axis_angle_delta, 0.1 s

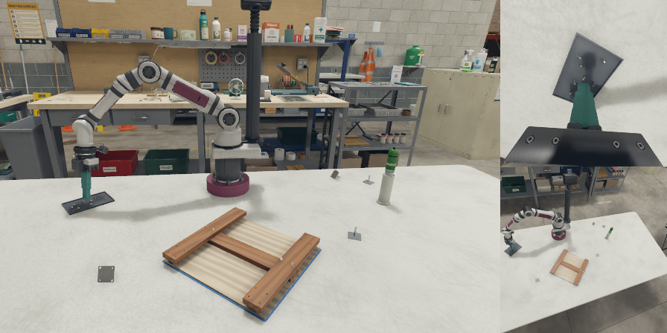R 84 -501 795, 12 -10 -99, 53 85 -3, 0. Camera 1093 -66 1278, -92 13 -36, 13 99 2

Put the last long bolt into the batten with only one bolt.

position: 0.4 -0.3 0.2; rotation: 0.00 0.17 0.98 9.1
